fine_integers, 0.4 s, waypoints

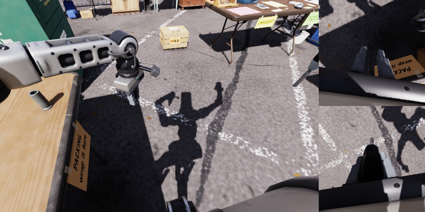R 377 -643 300, -1 0 -100, 84 55 -1, 33. L 490 -22 121, -1 0 -100, -82 58 1, 23. Base. Head -15 49. Camera 117 -20 498, 63 -17 -76, -26 -97 0
37702,-64311,29957,-14896,-27603,87,3343,49029,-2205,12119,14381,-27807,-74,2318,0,0,0,-2623,8559

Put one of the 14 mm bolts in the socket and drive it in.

37511,-64176,30161,-14926,-27637,50,0,48835,-2238,12247,14385,-27830,-61,2318,-7608,2,-24,-2596,8565
